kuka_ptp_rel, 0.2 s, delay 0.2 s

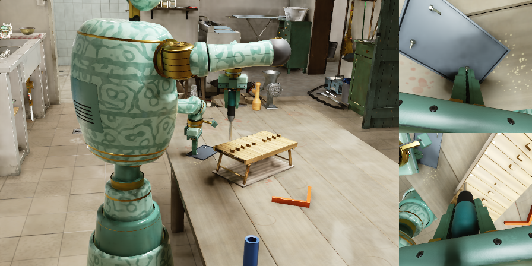R joints 102 37 -102 115 -118 97 3, 409 -137 1031, 1 0 -100, 71 -71 1, 31. L joints 32 11 -56 87 66 -115 -143, 389 55 775, 0 0 -100, -81 -58 0, 2. Torso joints 380. Base. Camera -816 -1275 1507, 64 69 -34, 74 -67 2

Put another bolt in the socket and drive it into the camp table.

R: GRIP(0.0)
L: PTP_REL {A1 0.35, A2 0.16, A3 0.44, A4 3.68, A5 2.28, A6 -3.43, A7 3.49}
L: GRIP(3.9)
